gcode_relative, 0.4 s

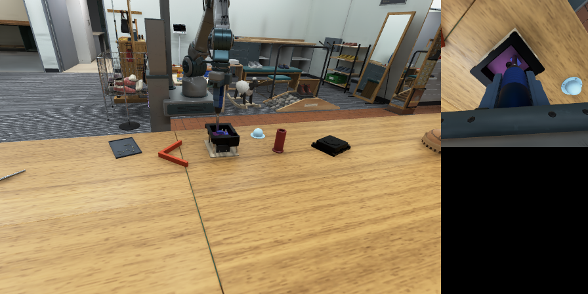R 55 -503 191, 0 0 -100, 62 78 0, 33. Base. Camera -208 -1335 458, 28 84 -47, 95 -29 6

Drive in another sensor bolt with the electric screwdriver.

G91 G1 X0.1 Y-0.1 Z2.4 A0.0 B0.0 C0.0 S23.3
